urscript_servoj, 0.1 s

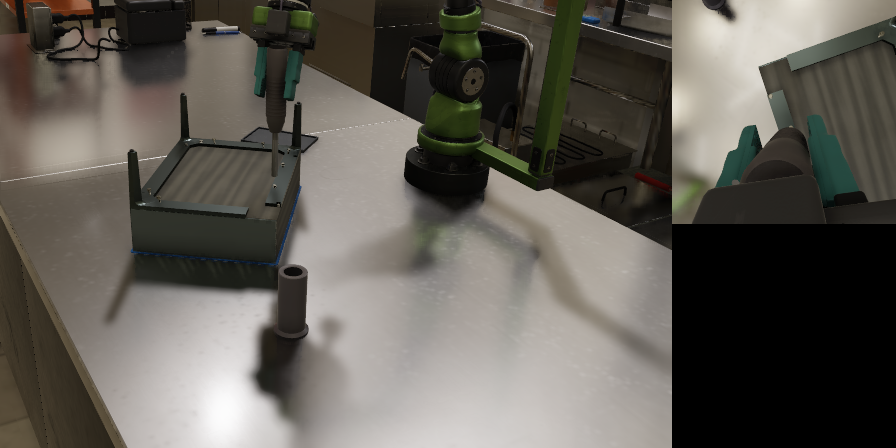R joints 0 6 0 103 5 64 -73, 430 63 251, 31 31 -90, 71 -71 0, 37. Camera 977 1098 604, -49 -75 -44, -85 52 5
servoj([0.0031, 0.1050, -0.0075, 1.7956, 0.0906, 1.1136, -1.2815])
rq_move(154)

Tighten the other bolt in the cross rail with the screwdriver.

servoj([-0.0029, 0.1094, -0.0040, 1.7900, 0.0898, 1.1093, -1.2710])
rq_move(182)
